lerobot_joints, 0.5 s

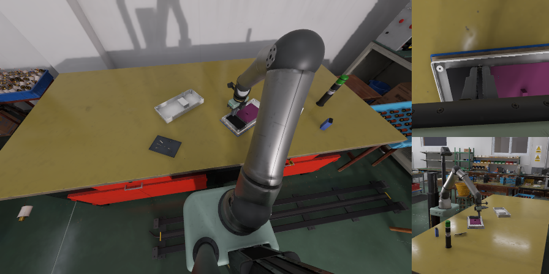R joints 23 32 10 106 -3 38 -40, 546 -121 35, 9 3 -100, 47 -88 1, 6. Torso joints 404. Base. Camera 2 139 643, 55 -9 -83, -16 -99 0
{"j1.pos": 22.8, "j2.pos": 32.2, "j3.pos": 10.1, "j4.pos": 105.7, "j5.pos": -3.4, "j6.pos": 38.0, "j7.pos": -39.9, "grip.pos": 5, "t1.pos": 404.2, "forward.pos": 0.0, "left.pos": 0.0, "turn_left.pos": 0.0}

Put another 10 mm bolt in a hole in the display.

{"j1.pos": 22.8, "j2.pos": 32.1, "j3.pos": 10.1, "j4.pos": 105.6, "j5.pos": -3.4, "j6.pos": 38.2, "j7.pos": -39.9, "grip.pos": 19, "t1.pos": 404.2, "forward.pos": 0.0, "left.pos": 0.2, "turn_left.pos": 0.0}
